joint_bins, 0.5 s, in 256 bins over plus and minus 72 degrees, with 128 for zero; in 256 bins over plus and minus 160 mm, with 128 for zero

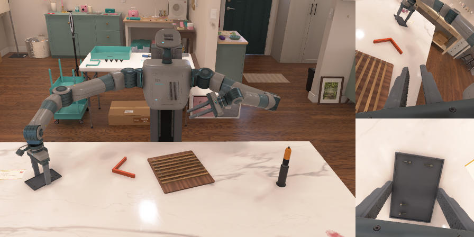R joints 87 57 -95 55 -87 83 39, 667 -630 779, 0 0 -100, -67 -74 0, 96. L joints 63 65 -49 129 -54 53 10, 449 119 1028, -1 -91 -42, -70 -29 65, 24. Torso joints 584. Base. Camera 1974 -41 1775, -89 5 -45, 5 100 3

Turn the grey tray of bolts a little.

127 127 128 127 128 128 141 171 128 128 128 128 128 128 128 49 128 128 128 128
